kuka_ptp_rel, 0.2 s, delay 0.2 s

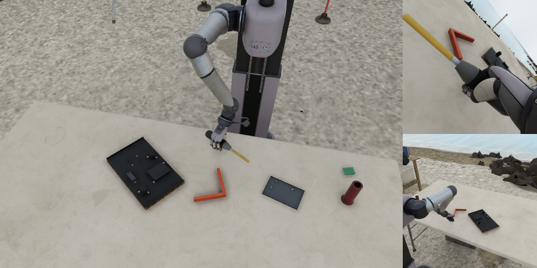R joints 99 18 29 109 37 58 -25, 460 -102 35, 5 9 -100, 86 -51 -1, 0, tips 13 37 101, 18 42 104, 4 38 101, -9 36 96. Torso joints 829. Base. Camera 1314 13 1125, -64 -15 -76, -21 98 -1

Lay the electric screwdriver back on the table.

PTP_REL {A1 -0.37, A2 -0.08, A3 -0.02, A4 -0.29, A5 -0.20, A6 -0.02, A7 0.13}
